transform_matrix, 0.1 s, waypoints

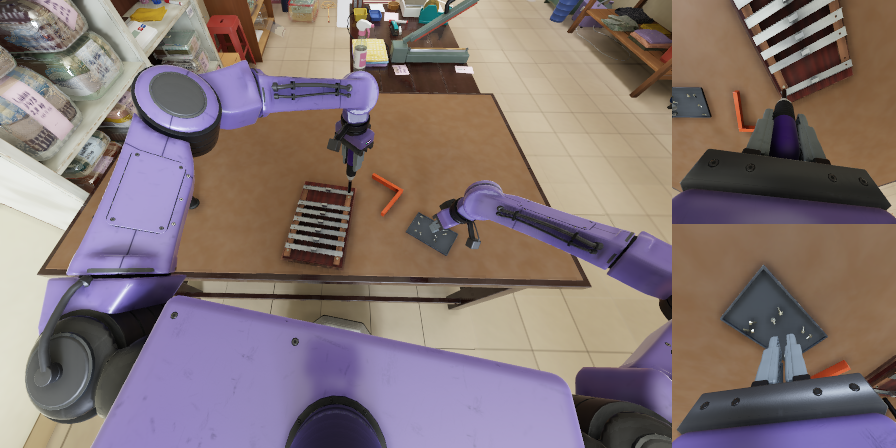R 510 -240 53, 16 14 -98, -53 85 4, 10. L 595 55 196, 2 -1 -100, 58 81 1, 31. Base. Camera 114 12 697, 47 9 -88, 19 -98 0
right matrix: -0.834 -0.527 0.160 0.510 -0.509 0.849 0.142 -0.240 -0.210 0.037 -0.977 0.053; gripper: 0.010
left matrix: -0.813 0.582 0.020 0.595 0.582 0.813 -0.007 0.055 -0.020 0.006 -1.000 0.196; gripper: 0.031
base: 0.000 0.000 0.000

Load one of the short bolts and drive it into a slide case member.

right matrix: -0.808 -0.564 0.171 0.512 -0.550 0.826 0.124 -0.249 -0.211 0.006 -0.977 0.039; gripper: 0.011
left matrix: -0.812 0.583 0.018 0.594 0.583 0.812 -0.016 0.055 -0.024 -0.003 -1.000 0.196; gripper: 0.021
